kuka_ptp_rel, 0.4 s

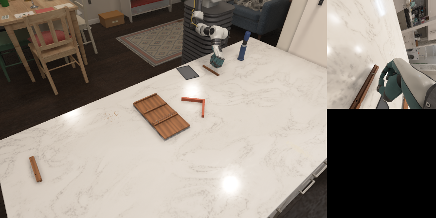R joints 33 29 75 6 -68 -15, 570 -530 42, -7 -47 -88, 100 -2 -7, 0, tips 18 38 106, 19 51 108, 7 43 71, -10 40 64, -21 39 58. Torso joints 276. Base. Camera 1413 -1541 832, -60 43 -67, 59 81 -1

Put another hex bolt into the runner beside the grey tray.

PTP_REL {A1 0.33, A2 -0.24, A3 -0.48, A4 -0.23, A5 0.18, A6 -0.12}
